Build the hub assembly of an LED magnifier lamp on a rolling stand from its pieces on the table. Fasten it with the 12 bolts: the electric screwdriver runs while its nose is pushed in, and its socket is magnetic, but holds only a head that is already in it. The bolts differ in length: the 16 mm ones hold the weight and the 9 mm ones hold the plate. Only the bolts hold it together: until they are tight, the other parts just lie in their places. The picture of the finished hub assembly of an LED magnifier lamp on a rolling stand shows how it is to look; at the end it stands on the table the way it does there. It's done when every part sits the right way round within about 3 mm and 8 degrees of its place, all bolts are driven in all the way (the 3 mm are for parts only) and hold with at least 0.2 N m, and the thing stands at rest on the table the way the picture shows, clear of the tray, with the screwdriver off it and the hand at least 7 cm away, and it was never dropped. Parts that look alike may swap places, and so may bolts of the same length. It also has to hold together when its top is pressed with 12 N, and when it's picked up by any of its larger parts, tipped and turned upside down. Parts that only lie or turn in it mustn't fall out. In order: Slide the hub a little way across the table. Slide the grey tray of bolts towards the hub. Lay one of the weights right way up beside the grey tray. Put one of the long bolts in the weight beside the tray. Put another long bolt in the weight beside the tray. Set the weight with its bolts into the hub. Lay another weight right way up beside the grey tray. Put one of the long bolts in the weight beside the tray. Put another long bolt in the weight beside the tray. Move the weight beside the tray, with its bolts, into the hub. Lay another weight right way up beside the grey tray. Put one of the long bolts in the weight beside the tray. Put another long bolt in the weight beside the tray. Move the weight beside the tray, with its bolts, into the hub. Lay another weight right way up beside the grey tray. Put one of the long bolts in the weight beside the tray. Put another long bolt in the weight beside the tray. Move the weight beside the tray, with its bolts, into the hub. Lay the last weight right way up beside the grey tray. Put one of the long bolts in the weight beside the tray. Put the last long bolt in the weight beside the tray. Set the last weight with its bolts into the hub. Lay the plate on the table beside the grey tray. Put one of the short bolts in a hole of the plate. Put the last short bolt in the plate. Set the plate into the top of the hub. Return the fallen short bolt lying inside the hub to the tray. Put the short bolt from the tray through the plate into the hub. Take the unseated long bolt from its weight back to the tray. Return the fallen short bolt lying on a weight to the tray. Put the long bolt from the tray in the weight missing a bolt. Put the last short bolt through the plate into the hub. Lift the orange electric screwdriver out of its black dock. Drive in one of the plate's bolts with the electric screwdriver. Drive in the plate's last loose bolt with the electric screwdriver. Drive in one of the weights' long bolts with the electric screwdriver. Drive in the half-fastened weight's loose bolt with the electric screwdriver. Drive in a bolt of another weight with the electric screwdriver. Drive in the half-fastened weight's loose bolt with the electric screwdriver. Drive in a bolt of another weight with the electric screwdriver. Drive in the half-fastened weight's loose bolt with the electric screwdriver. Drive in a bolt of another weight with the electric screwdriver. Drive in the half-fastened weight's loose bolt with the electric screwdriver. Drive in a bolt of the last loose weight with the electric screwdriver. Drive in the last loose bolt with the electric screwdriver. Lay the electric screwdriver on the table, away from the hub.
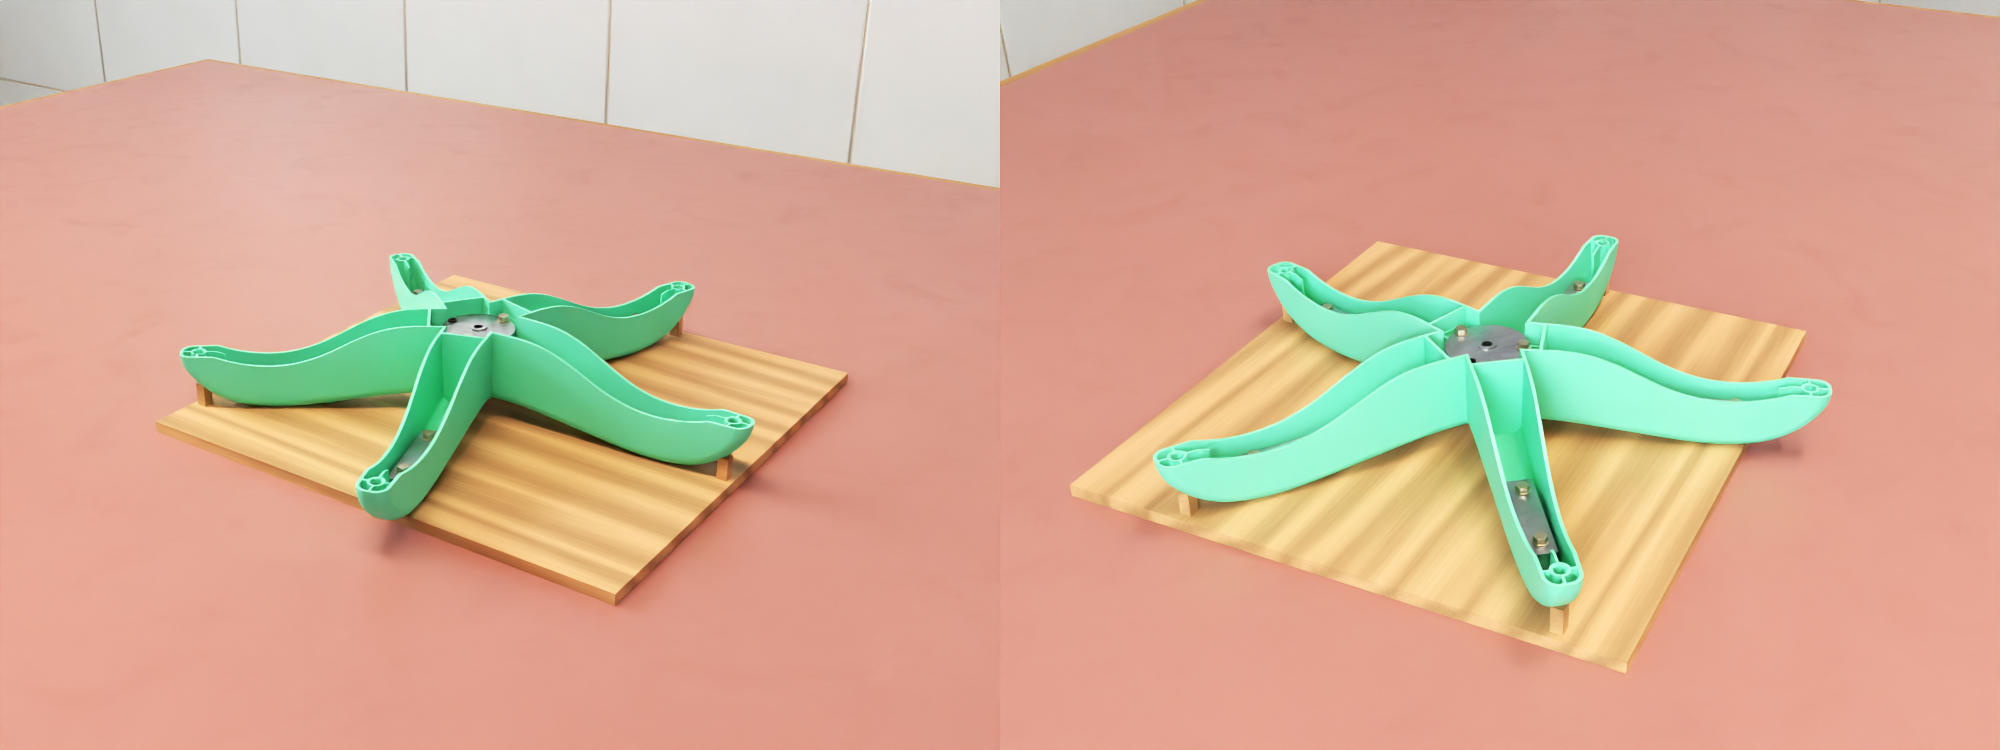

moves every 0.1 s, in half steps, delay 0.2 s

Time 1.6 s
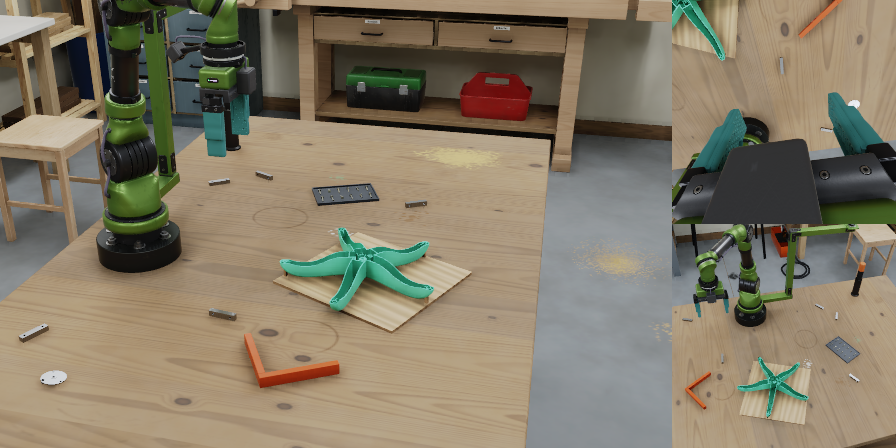C526 R455621567500600500474500403094e405575625

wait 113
R500500500500500500476
R509512508
R519528518501498503500
R530544530501494506500
R539558538501494506500
R543564543501494506500
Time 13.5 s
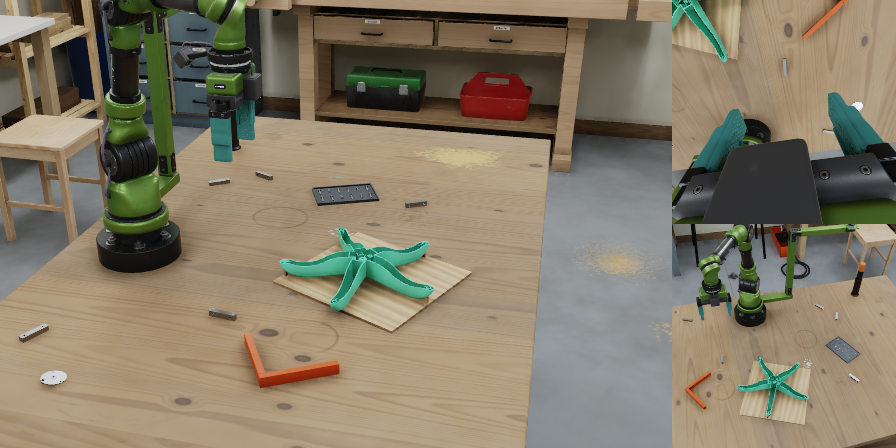C526 R458625569499600500475500403088e405575626

R545566544503494507500
R545566544503492507500
R545566544501492506500
R545564544501494506500
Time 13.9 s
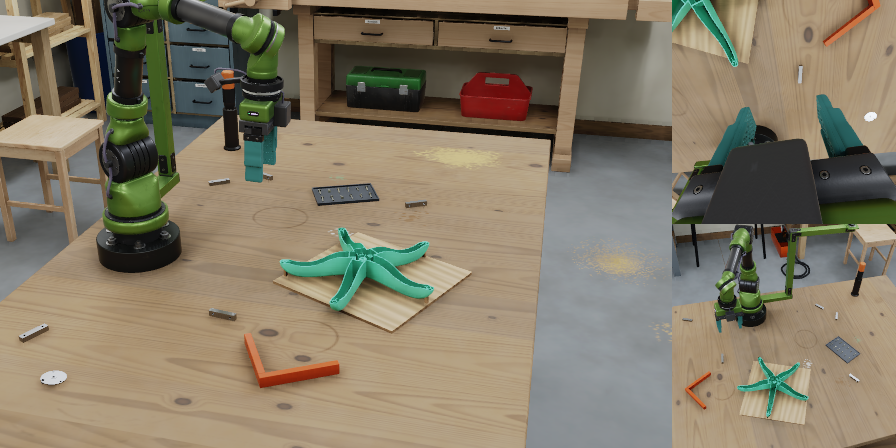C526 R467639579493600501480500402070e408576625

R547564546501494506500
R546566543501494506500
R545566544501494506500
R545566544500494507500
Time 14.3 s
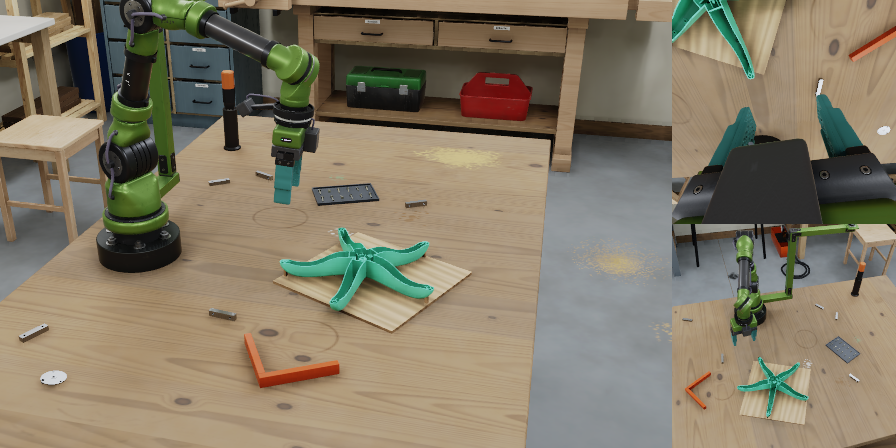C526 R477654589489599502485500401070e416577623

R545564544500494507500
R544564542501492506500
R543562541501494506500
R536554536502494504500
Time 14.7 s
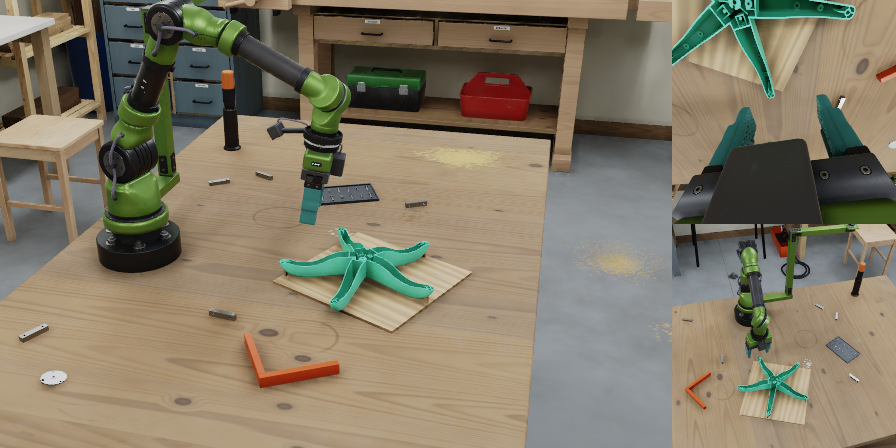C526 R488670600482598501491500400070e430583620

R529542529501496503500
R518524517
hold
hold
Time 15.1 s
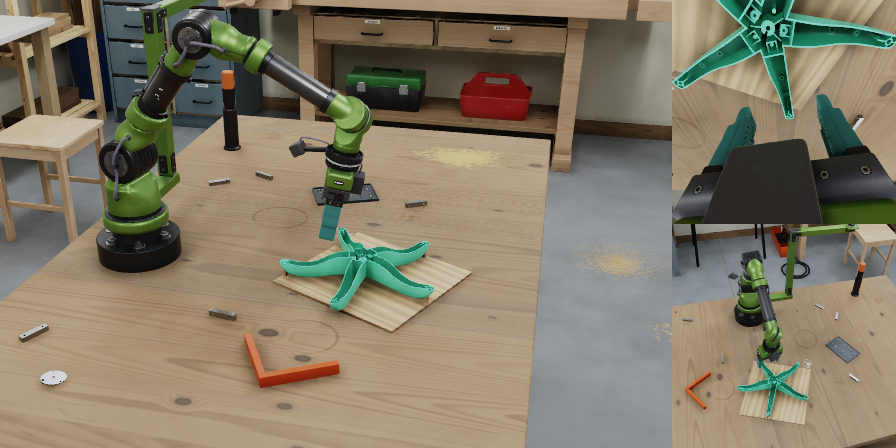C526 R495680606479598501493500400070e438588619

hold
R500500500500498500500e503500509
hold
hold
hold
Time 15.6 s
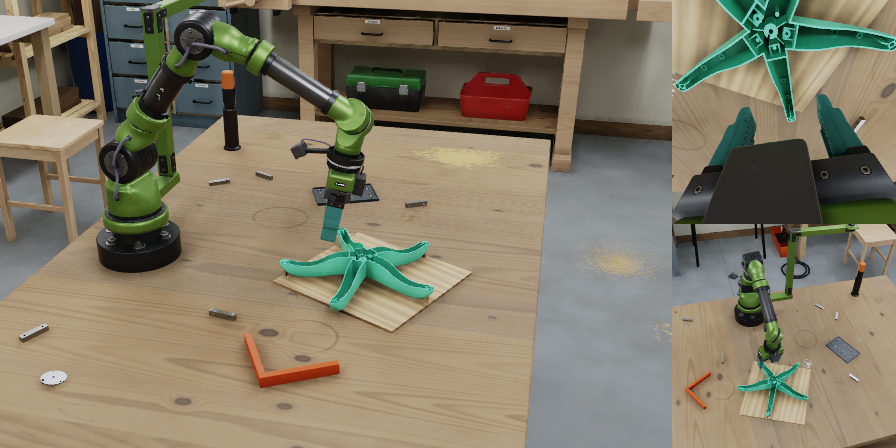C526 R495680606479598501494500400070e438588620

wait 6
R500500500500500500476
R506510499500500493500
R513524499500500486500
R520536499499500480500
R523544498497500476500
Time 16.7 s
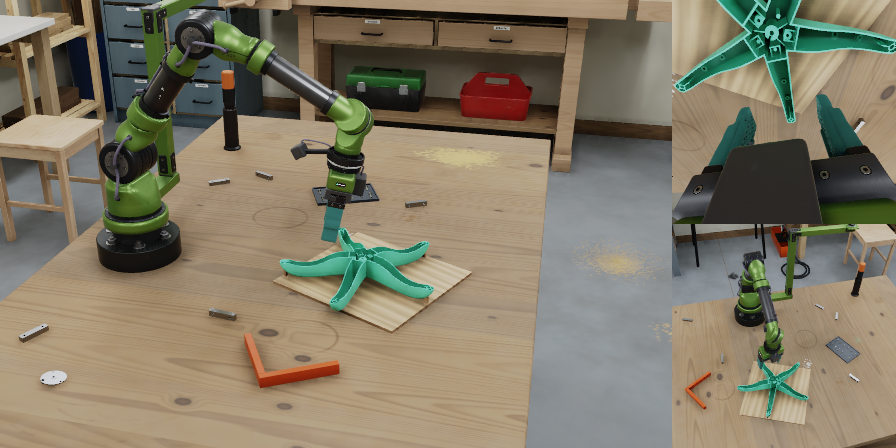C526 R495680606482598501494500400070e438588620

R518544498497500479500
R513540499500500486500
R506536499
R501534498
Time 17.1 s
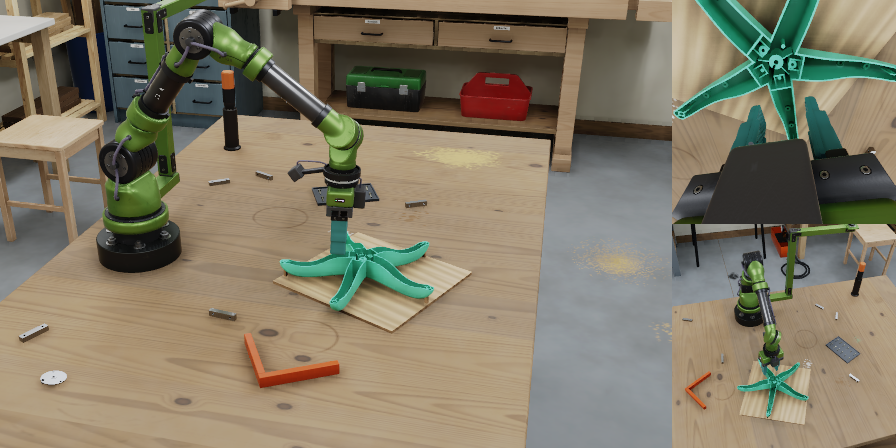C526 R500689606497600500494499400046e438588619

R500534500
R500532500
R500520500
R500506500500500500460
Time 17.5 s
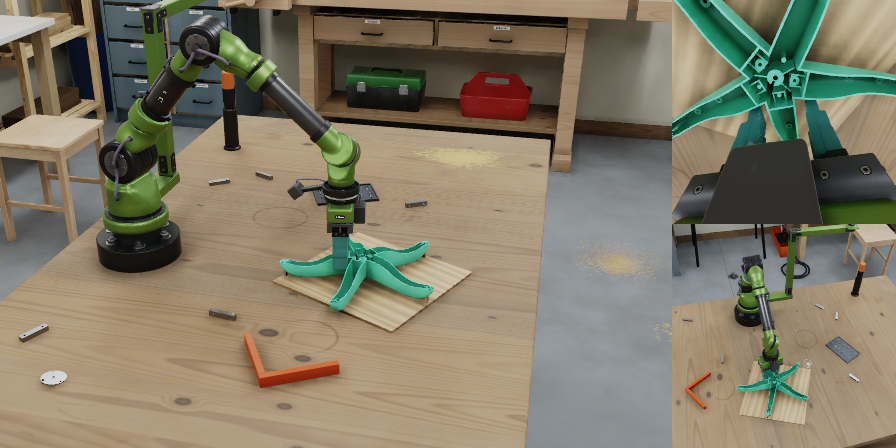C526 R500698606500600500494500400046e442591618

R500500500498500499460
R500500500500500500460
R500500500500500500460
hold
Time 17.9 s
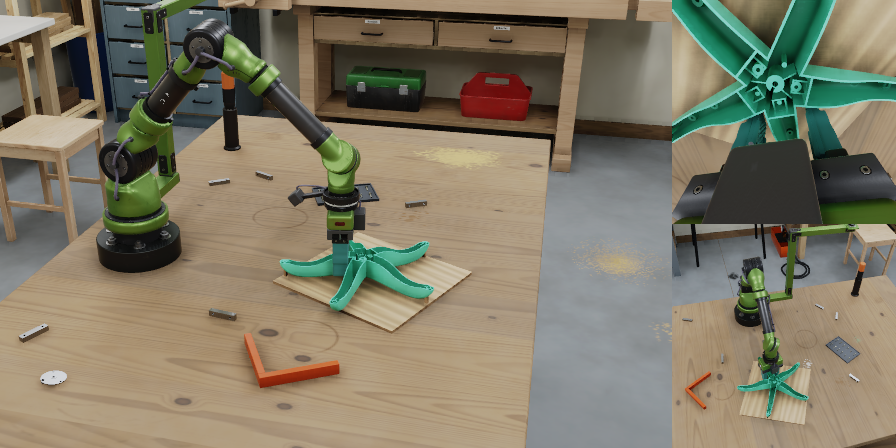C526 R500700606500600500494500400040e442592618

hold
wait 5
Re502498508
R497500501
R485500504
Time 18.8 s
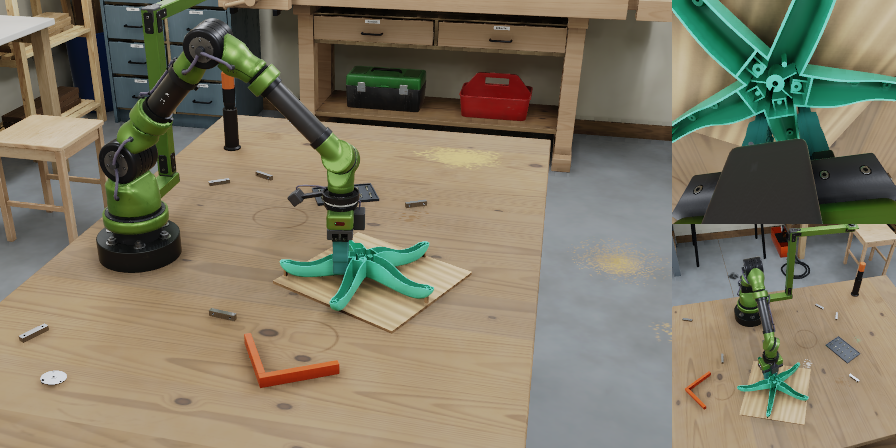C526 R500700606500600500494500400031e442592618

R470498509
R464498510
R467498509
R479498506
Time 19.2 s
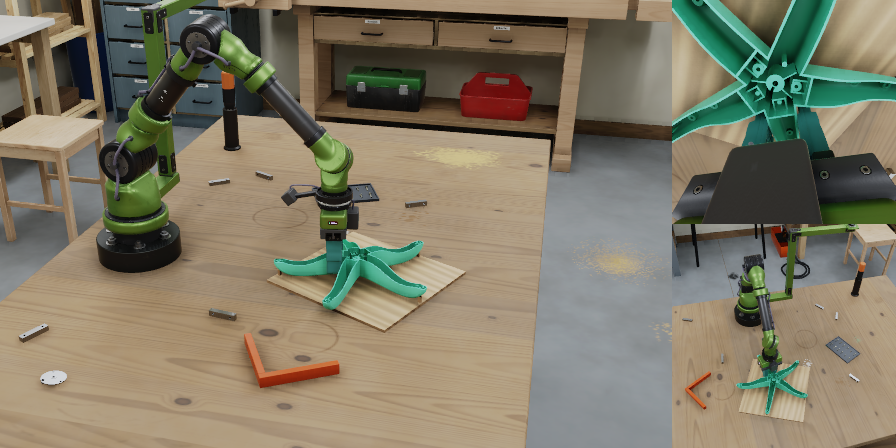C526 R496700607500600500494500400031e441590619

R493498503500500500515
hold
hold
hold
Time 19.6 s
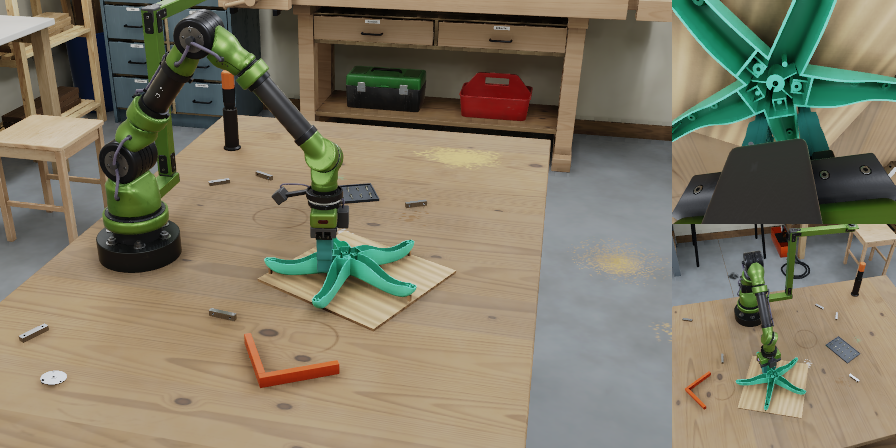C526 R493700608500600500494500400031e438588620

hold
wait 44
R500484500
R500460500500500500540
R500442514502498501540
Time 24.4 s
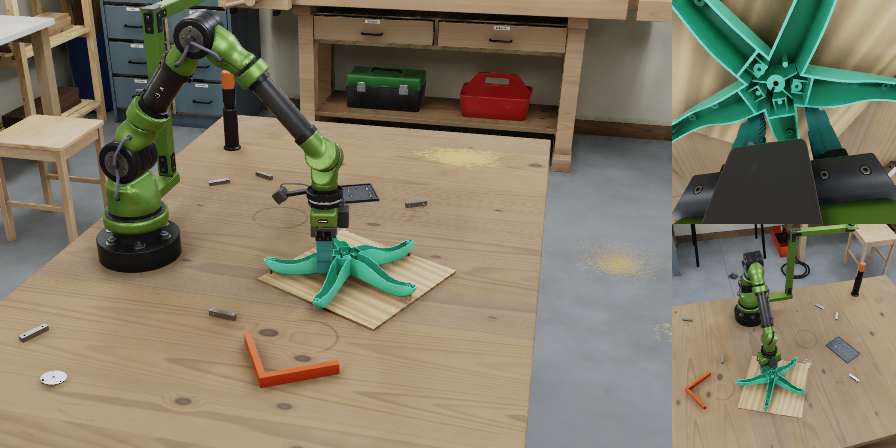C526 R493698608500600500494500400046e437587620

R503432536501496503540
R504436558499496504540
R505450575500494507540
R506466588501494510534
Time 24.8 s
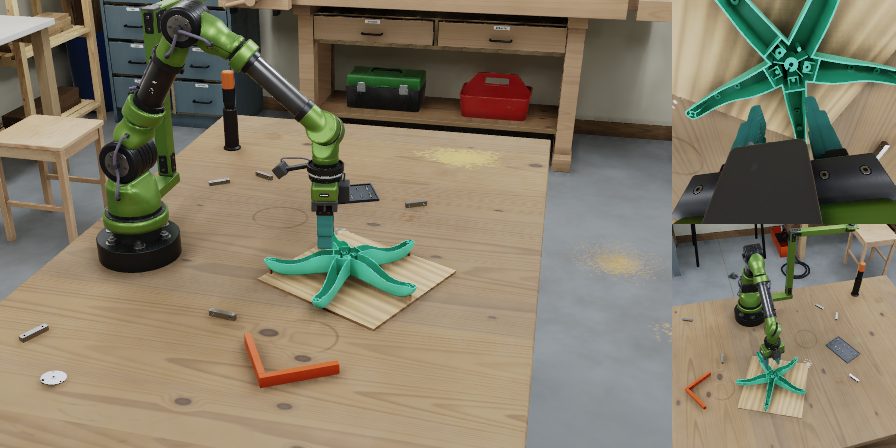C526 R493686613499600500496500400053e432584623

R505482597501494510500
R505492600502492508500
R504498599502492508500
R504500599499492509500
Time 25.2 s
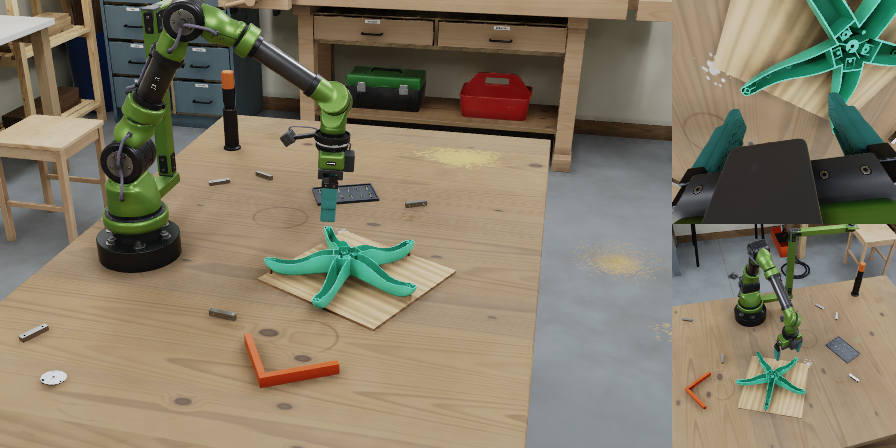C526 R494680636492600500501500400094e432583631

R504500599499492509500
R502502598501492510500
R501500599502492508500
R503500600500492507500
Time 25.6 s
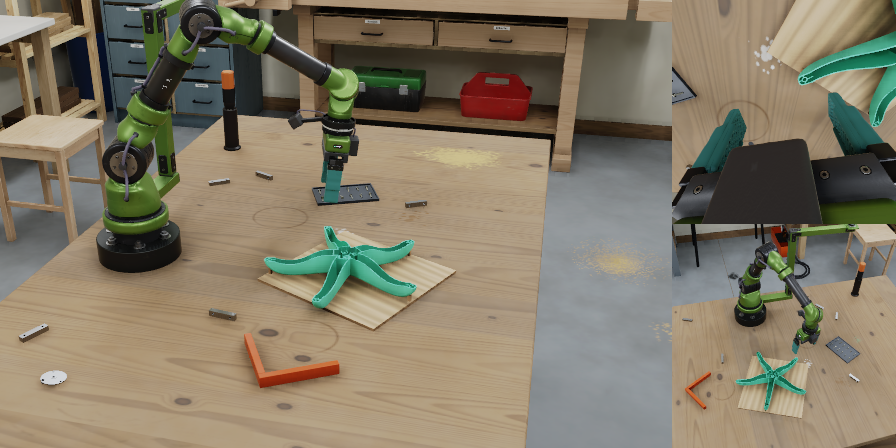C526 R495679655486599498507499400094e436585636

R502500598500492507500
R500504597500492507500
R500506597499492509500
R500508582500494507500
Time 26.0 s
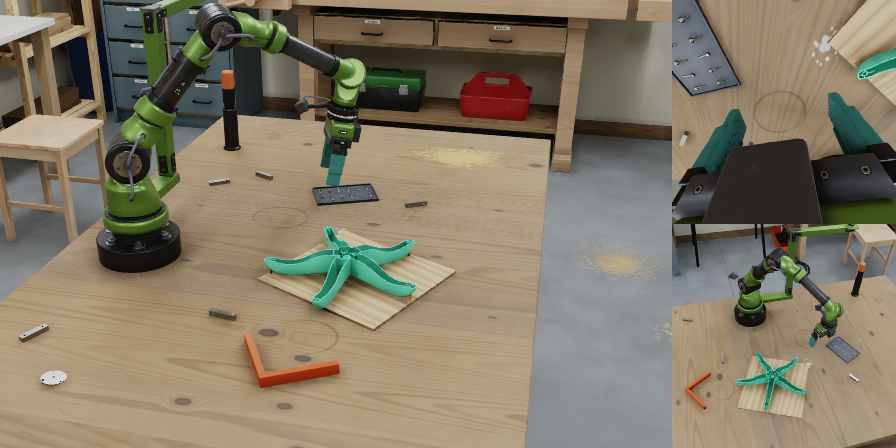C526 R495680677479598497513500401094e443590645

R499508562501496506500
R499506538
R500502514500498500500
hold
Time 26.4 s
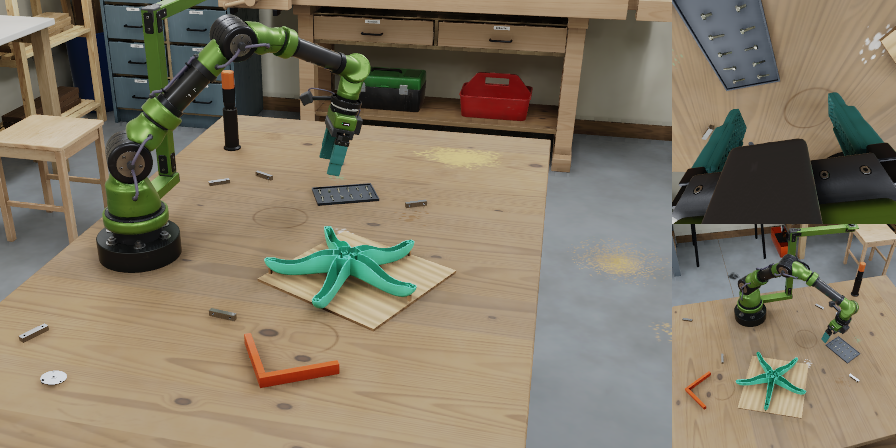C526 R495681693474597496517500401094e449598654

hold
R500500500e496498507
hold
hold
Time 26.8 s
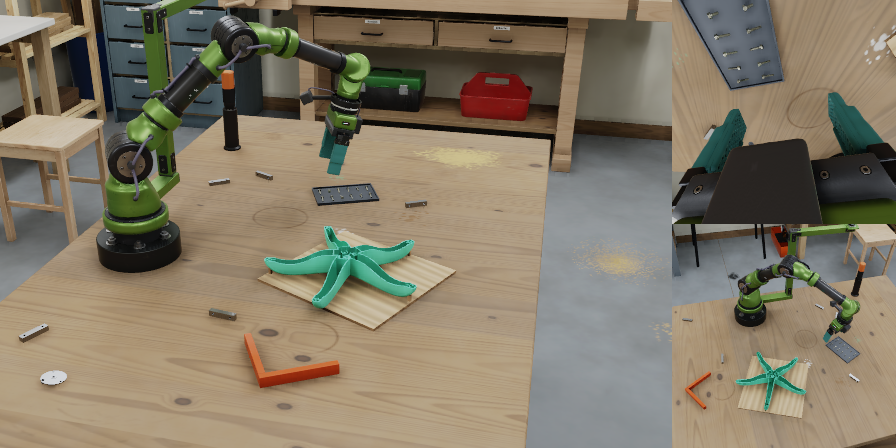C526 R495681694475597495518500402094e450599655

hold
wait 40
R503506499501500498460
R513522502501500491460
R522538503501500484460
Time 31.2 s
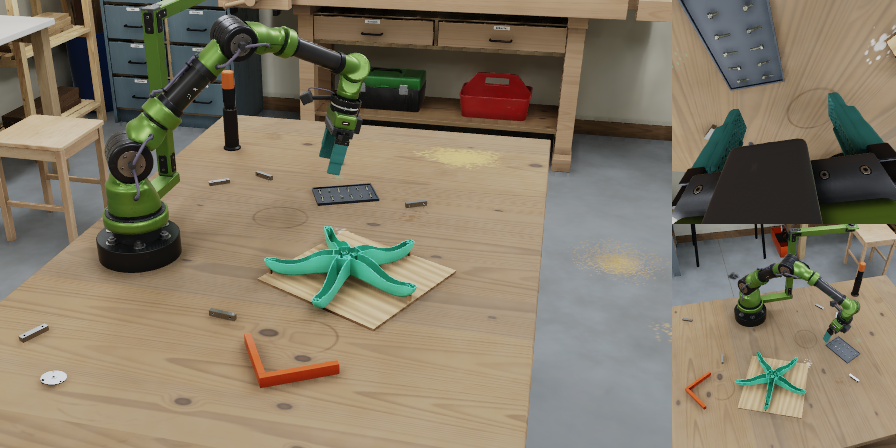C526 R495681694475597496518500402094e449598656

R526546505503500481500
R530548506506502477460
R528548504506502477460
R525546502503500481460
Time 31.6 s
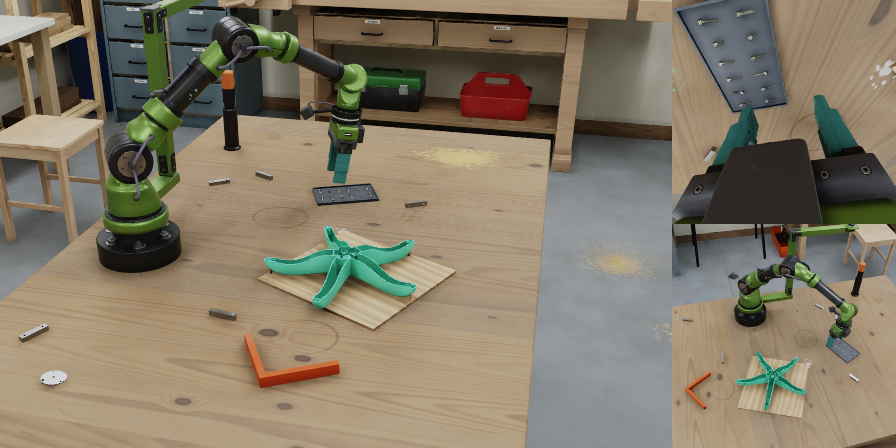C526 R500690695487599498518500402057e450599656

R518540502502500487474
R511534502501500491500
R503530502
R500526500
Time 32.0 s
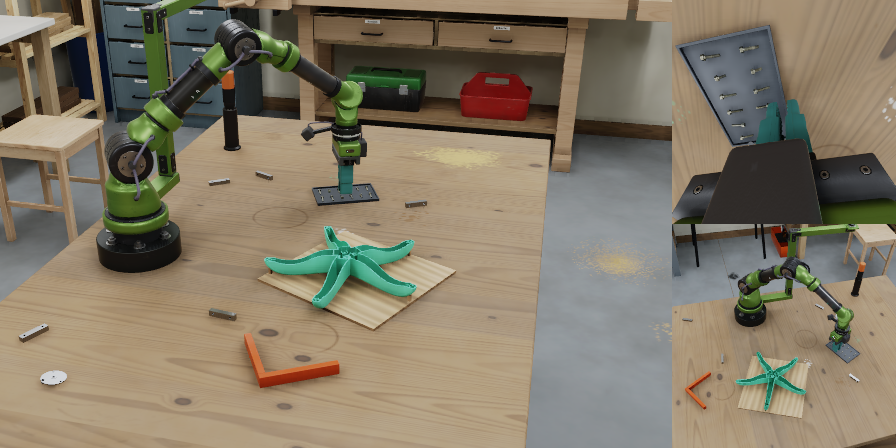C526 R505699696499600500517500401010e451601657

R500520500
R500514500
hold
R500502500500500500490
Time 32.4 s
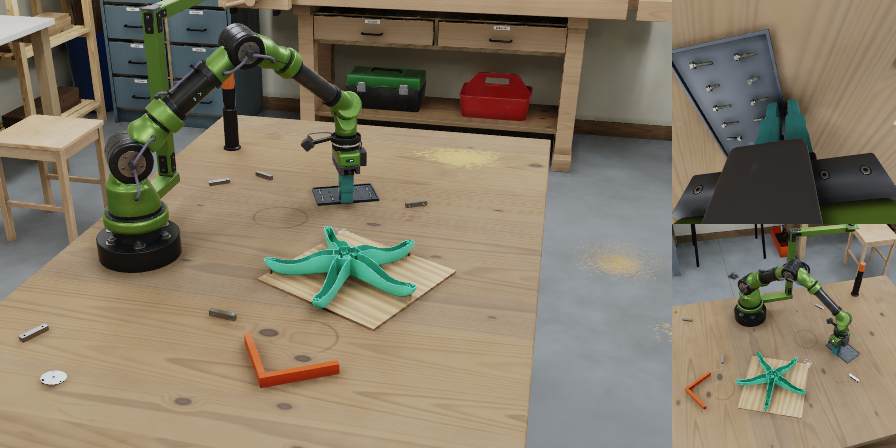C526 R505705696500600500517500401010e452603658

hold
hold
R500498500
hold
hold
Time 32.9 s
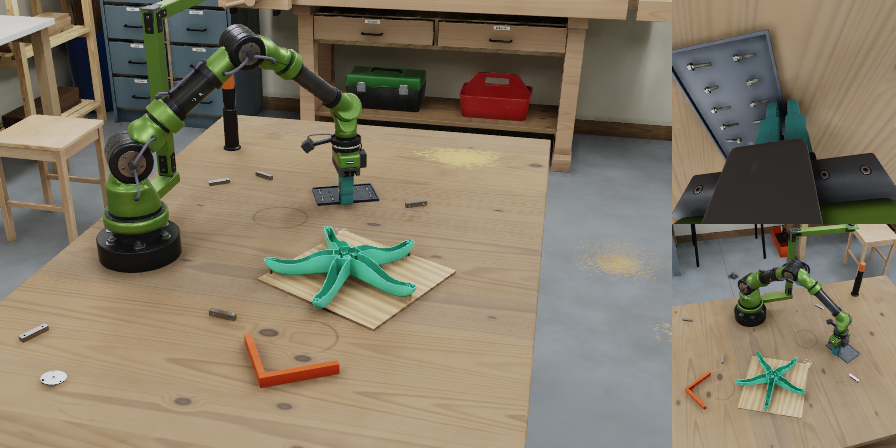C526 R505705696500600500517500401003e453603658

hold
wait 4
Re494498513
hold
R499498497500498500500
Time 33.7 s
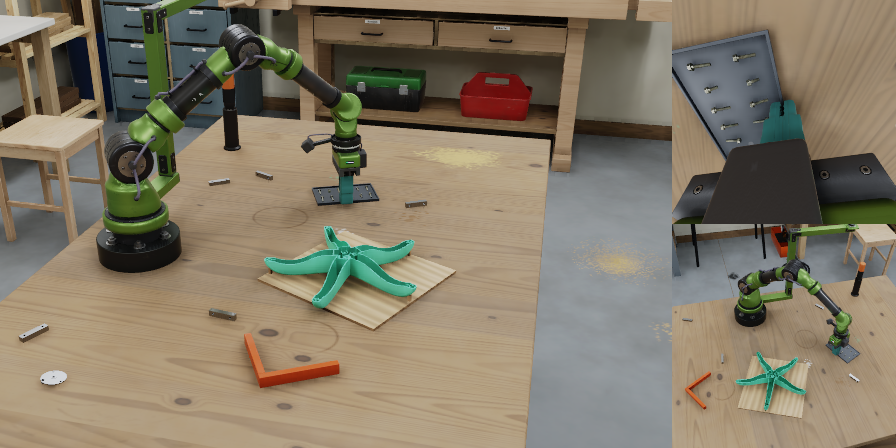C526 R505705696500600500517500401003e452603659

R498498492500496500500
R498498482500494500500
R496498473500492500500
R494498465499488502500
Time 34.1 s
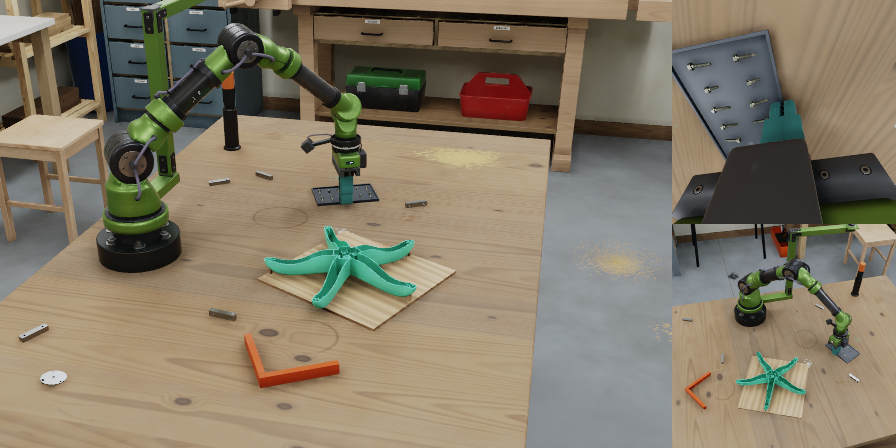C526 R505705695500600500518500402003e452603659

R492498458497486501500
R490500450494484501500
R491500453497484501500
R490500450497486501500
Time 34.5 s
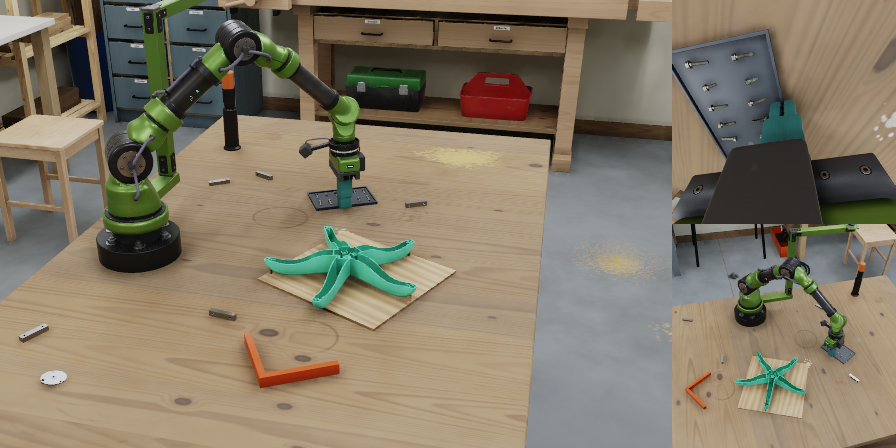C526 R503705688501600501527501404003e451600654

R490500450498486503500
R492500451499486502500
R492500454496486502500
R492500461496488502500
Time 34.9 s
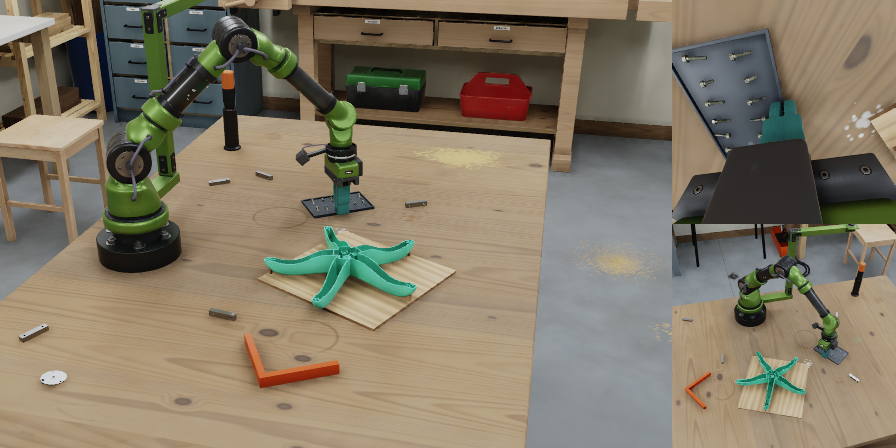C526 R502705680501600502535501406003e450598650

R493500467499490502500
R493500474497490501500
R494500479
hold
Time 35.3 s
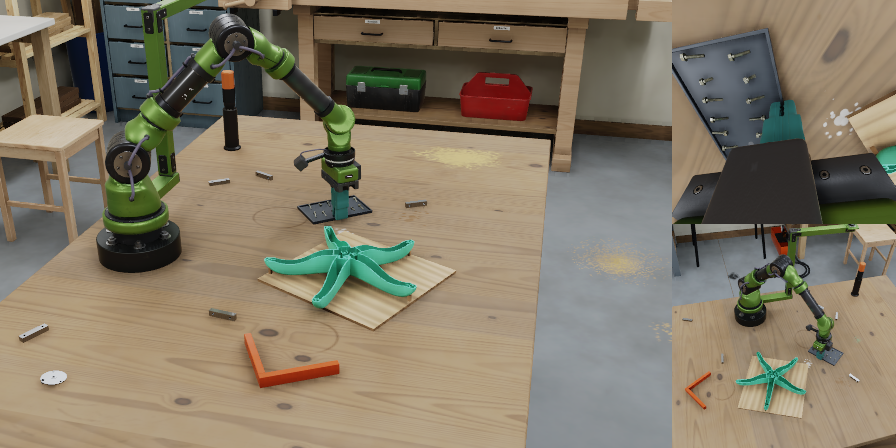C526 R501705674501600501542501409003e449596646

R497500491499498502515
R497500493499498502507
hold
hold
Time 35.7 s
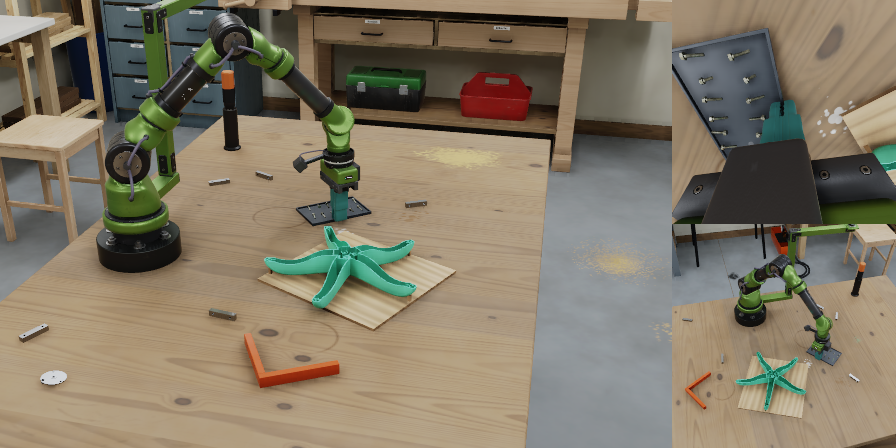C526 R501705673501600501543501410003e449595645

hold
hold
hold
hold
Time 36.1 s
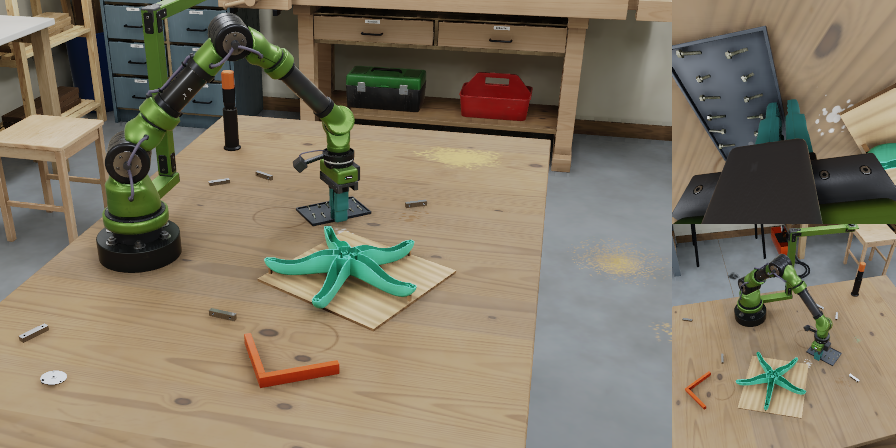C526 R500705672500600500543500410010e449595645

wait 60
R500494500
R502474501
R503456502499496502540
R508458503496482502540
R512472503494470506540
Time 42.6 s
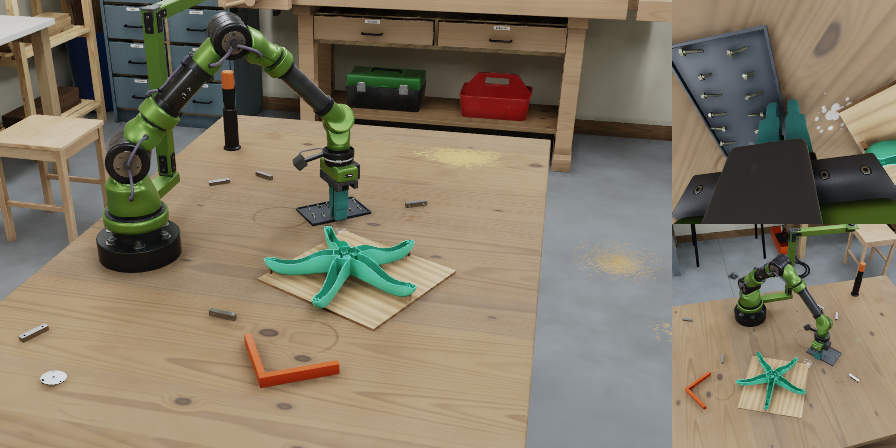C526 R500703672500600500543500410010e448594645

R516484506494466506540
R516494506494464506540
R516498506493464507529
R518496505493464507500
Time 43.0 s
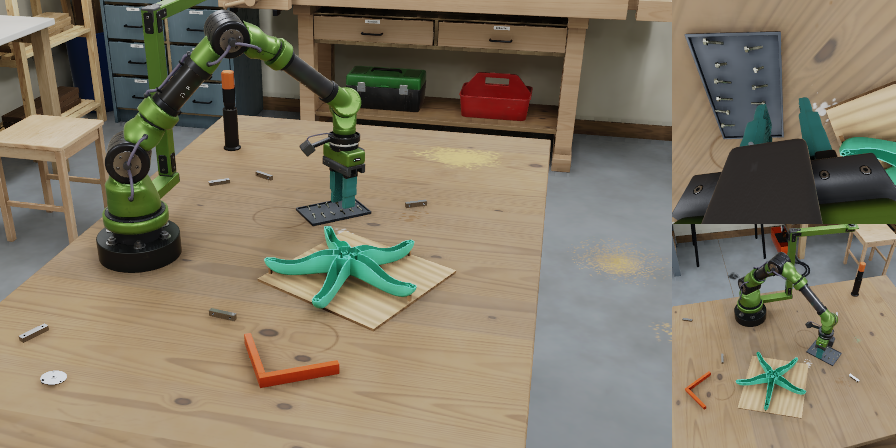C526 R503696673497600496563498422048e448595646

R518496505494464506500
R517498507494464506500
R517498507492464504500
R517496504492464504500
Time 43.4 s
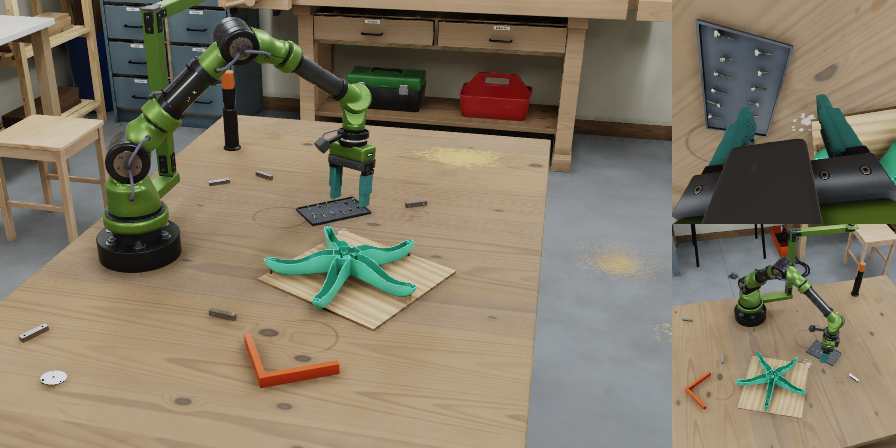C526 R507695674494599489582498442070e452599648

R518496505492464504500
R518498505492464504500
R518496505492464502500
R519496503492464502500
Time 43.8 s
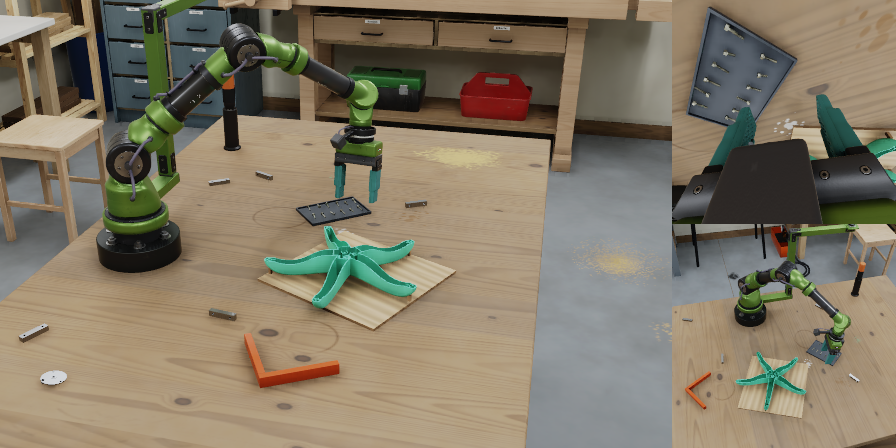C526 R511694676495598482594499467070e455603651

R520496506492464502500
R520496506492464502500
R518496505490466501500
R521496504491464499500
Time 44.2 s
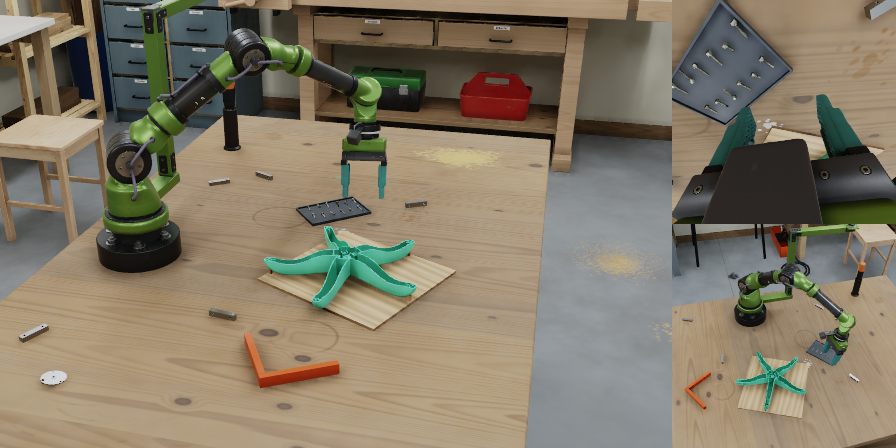C526 R515693677498597475600499491070e456605653

R521496504492464497500
R522496507492464497500
R522496507492464497500
R522496507492464497500
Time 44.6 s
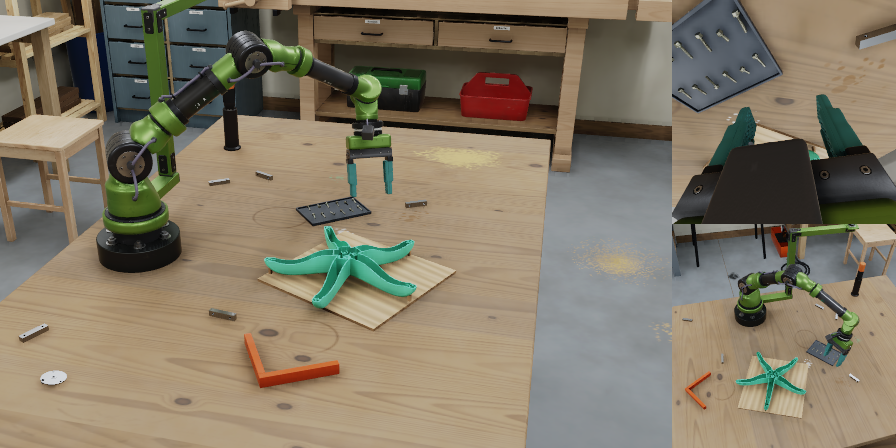C526 R519692678506595469598499519070e456606656

R522496507491464496500
R522496507491464496500
R522496507493464496500
R521496509494464494500
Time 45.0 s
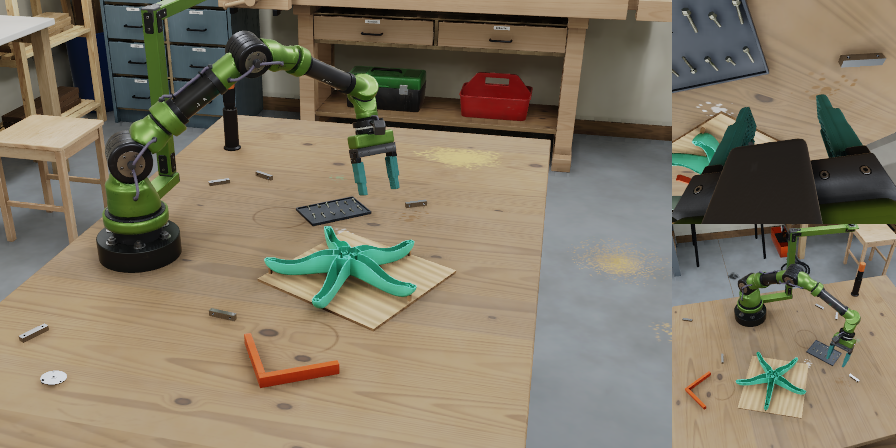C526 R525691680519592466588500548070e456607658

R522496507494464494500
R523496508493464493500
R522494510493464493500
R522494510494464494500
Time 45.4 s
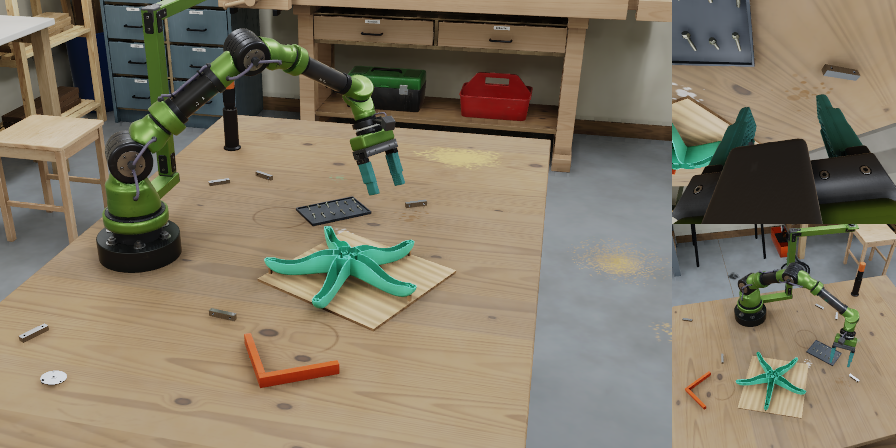C526 R529691681530590468573499568070e455605657

R522496510496464492500
R522496510496464492500
R521496512497464493500
R521494512498464492500
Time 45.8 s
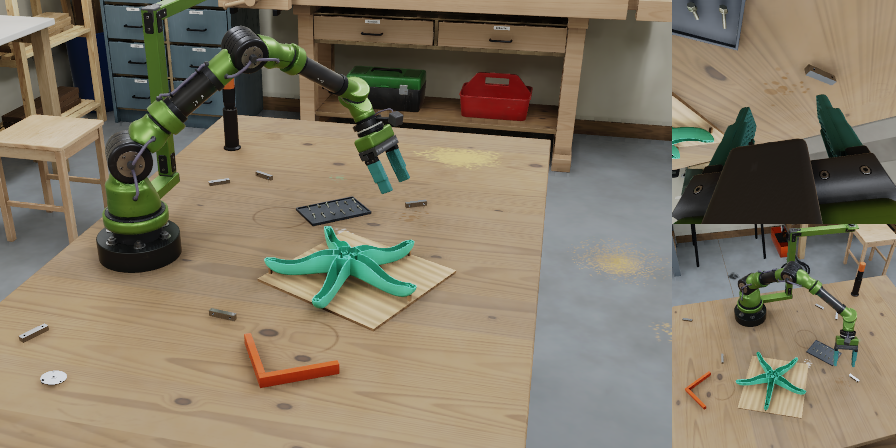C526 R534690683543587474552499586070e454604656

R521496512499464490500
R521496512499464490500
R520496513498464492500
R520494513498464492500
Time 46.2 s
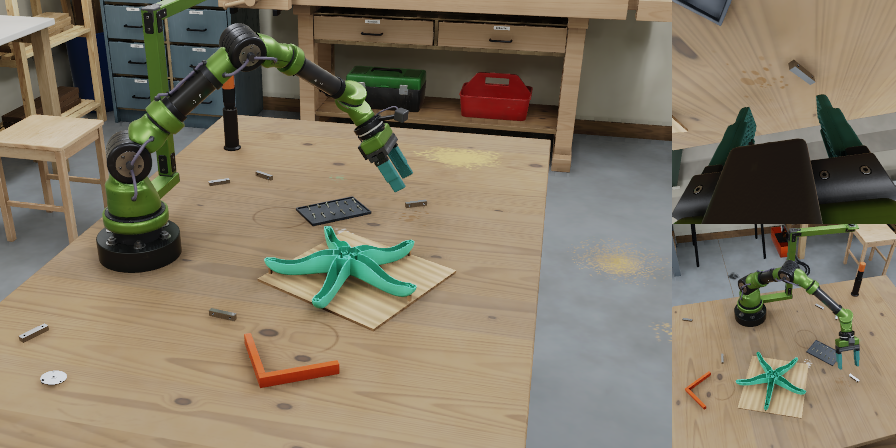C526 R538689686554583486526499597070e453602653

R520494513499464490500
R518494512499464490500
R518496512500466493500
R517496511500468493500
